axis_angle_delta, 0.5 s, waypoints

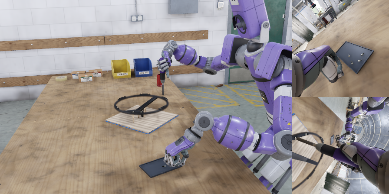R 509 -336 269, 87 30 -40, -35 93 -6, 0, tips 66 95 79, 21 39 85, 4 30 71, -11 25 54. L 543 272 24, 0 1 -100, -100 1 0, 0, tips 17 -41 106, 19 -50 107, 7 -45 63, -10 -43 56. Base. Camera 775 1213 646, -13 -94 -32, -99 15 -4

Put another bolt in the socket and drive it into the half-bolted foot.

right position: 0.0 0.0 -0.3; rotation: -0.43 0.90 0.01 0.3; thumb: -0.2 0.0 0.1; index: 0.0 -0.1 -0.7; middle: 0.0 0.2 -0.8; ring: 0.0 0.4 -0.3
left position: 0.0 0.0 0.0; gripper: 0.0; thumb: 0.2 -1.1 -0.7; index: 0.3 1.1 -0.7; middle: 0.0 0.0 0.1; ring: 0.0 0.1 0.1
base: 0.0 0.0 0.0
